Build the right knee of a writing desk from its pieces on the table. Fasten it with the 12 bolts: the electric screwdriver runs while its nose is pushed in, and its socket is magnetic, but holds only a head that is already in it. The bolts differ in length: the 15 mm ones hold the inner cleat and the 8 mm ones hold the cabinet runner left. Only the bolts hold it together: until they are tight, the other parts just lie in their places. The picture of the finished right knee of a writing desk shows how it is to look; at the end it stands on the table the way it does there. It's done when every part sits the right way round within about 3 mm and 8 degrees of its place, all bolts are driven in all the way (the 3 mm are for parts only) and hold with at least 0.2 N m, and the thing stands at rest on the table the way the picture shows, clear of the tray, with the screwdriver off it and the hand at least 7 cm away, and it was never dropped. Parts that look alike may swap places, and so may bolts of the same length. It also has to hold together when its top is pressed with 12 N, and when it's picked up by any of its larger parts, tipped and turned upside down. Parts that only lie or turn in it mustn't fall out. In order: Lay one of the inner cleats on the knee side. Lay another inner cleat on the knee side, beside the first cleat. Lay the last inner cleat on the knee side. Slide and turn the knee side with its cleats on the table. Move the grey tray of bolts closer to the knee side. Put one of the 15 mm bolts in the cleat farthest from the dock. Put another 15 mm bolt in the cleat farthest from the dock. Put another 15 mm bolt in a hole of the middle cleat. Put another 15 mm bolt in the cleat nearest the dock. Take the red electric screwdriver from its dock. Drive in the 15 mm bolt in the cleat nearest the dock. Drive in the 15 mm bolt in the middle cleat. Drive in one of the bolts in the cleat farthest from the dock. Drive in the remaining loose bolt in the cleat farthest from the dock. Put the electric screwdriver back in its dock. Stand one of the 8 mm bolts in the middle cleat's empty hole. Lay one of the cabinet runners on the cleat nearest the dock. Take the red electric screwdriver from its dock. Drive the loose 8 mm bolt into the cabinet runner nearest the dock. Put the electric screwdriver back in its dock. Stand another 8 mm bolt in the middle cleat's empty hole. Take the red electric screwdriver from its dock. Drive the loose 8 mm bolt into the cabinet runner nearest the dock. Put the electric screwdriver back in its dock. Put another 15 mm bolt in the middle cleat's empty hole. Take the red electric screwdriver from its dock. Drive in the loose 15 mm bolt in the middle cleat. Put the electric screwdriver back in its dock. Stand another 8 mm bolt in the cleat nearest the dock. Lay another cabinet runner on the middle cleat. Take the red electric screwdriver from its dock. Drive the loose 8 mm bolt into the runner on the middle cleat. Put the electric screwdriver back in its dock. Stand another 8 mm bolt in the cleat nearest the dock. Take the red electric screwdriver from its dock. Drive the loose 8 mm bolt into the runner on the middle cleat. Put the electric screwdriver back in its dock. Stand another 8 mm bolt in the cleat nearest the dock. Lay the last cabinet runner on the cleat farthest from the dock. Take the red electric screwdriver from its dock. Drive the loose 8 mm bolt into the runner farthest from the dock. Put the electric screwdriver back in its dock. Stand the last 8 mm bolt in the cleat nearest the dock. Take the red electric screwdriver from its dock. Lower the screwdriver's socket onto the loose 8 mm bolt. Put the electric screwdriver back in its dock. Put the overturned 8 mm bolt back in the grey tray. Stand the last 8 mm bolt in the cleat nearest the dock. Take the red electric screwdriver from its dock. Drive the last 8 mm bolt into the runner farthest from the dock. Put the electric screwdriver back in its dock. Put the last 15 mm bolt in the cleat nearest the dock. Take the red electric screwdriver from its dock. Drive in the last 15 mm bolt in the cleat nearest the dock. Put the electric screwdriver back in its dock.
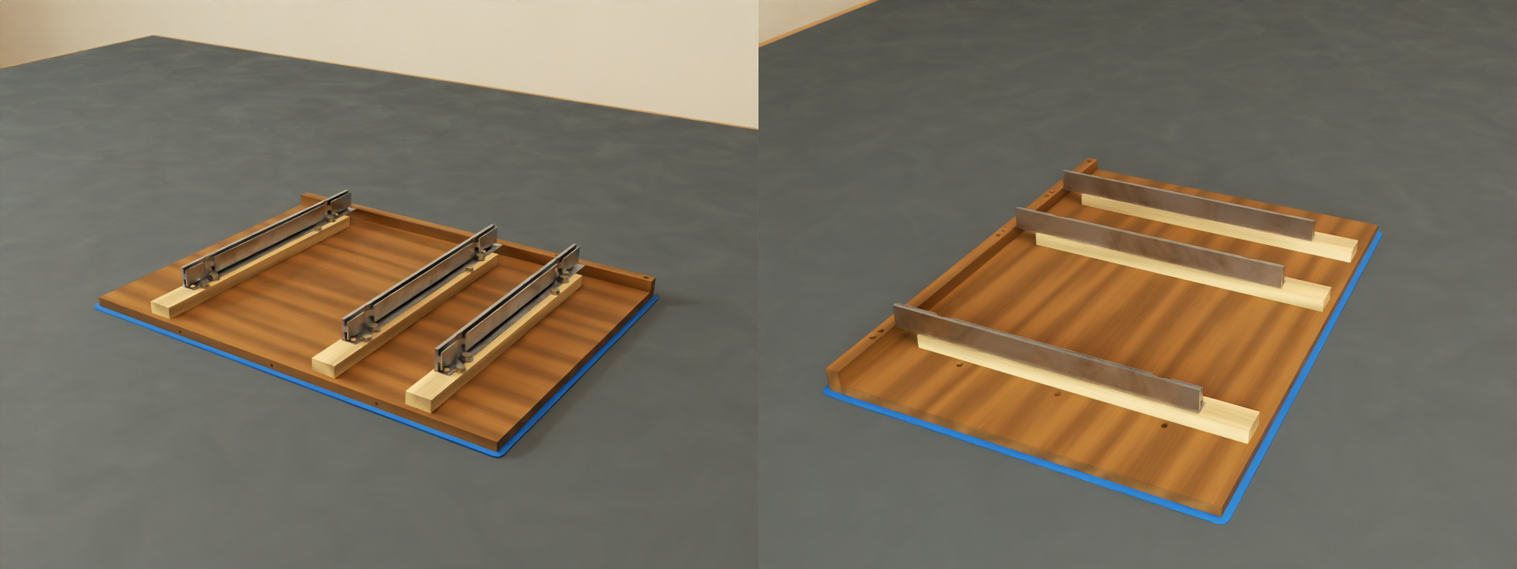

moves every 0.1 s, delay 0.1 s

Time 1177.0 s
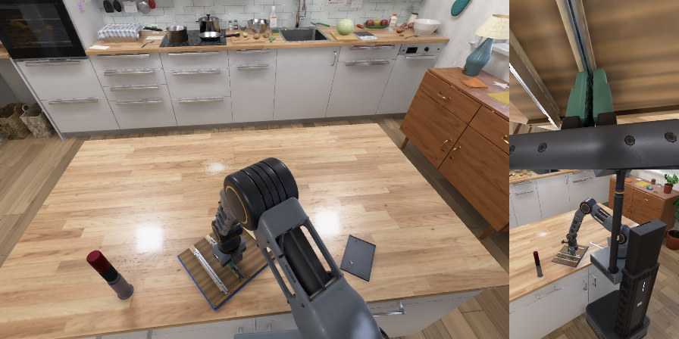C543 R480701352499600499575502566004e502577320

hold
hold
hold
hold
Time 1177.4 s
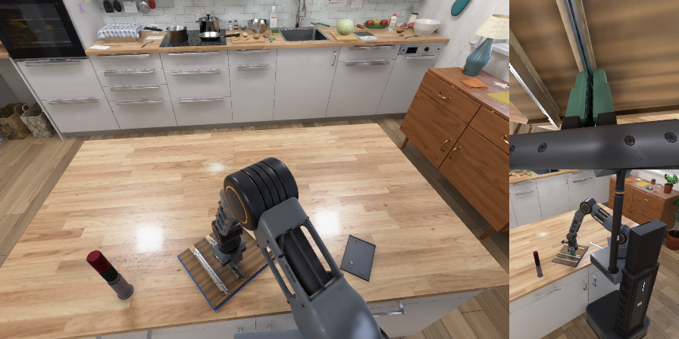C543 R480701352499600499575502566004e502577320

hold
hold
hold
hold
hold
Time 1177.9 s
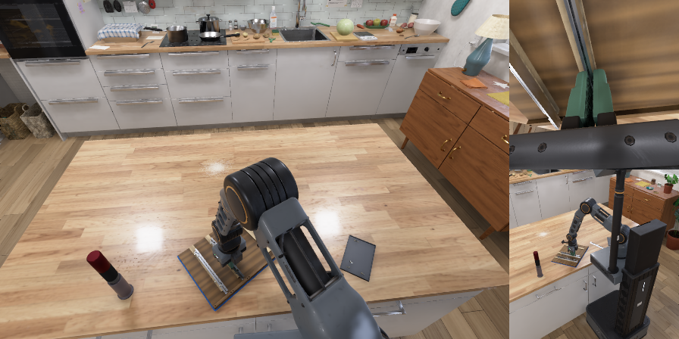C543 R480701352499600499575502566004e502577320

hold
hold
hold
hold
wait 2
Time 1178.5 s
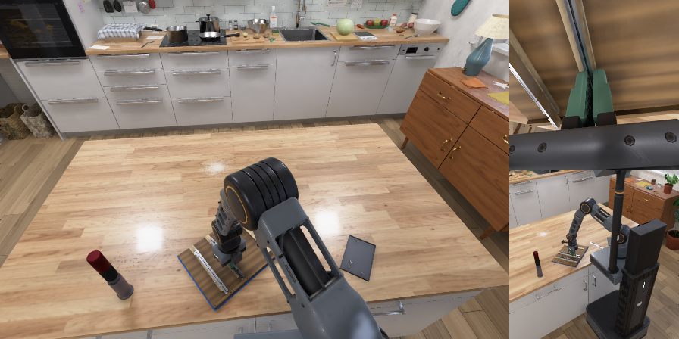C543 R480701352499600499575502566004e502577320

hold
hold
hold
hold
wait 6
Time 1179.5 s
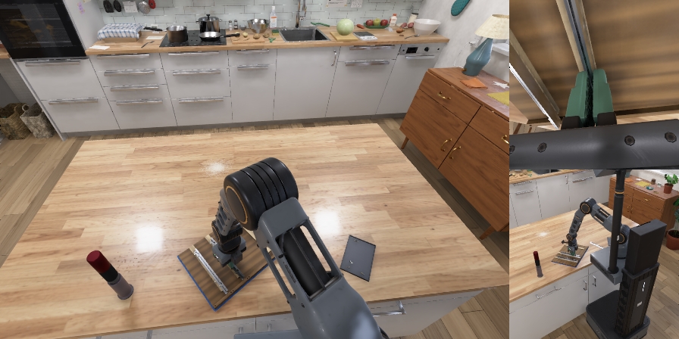C543 R480701352499600499575502566004e502577320

hold
hold
hold
hold
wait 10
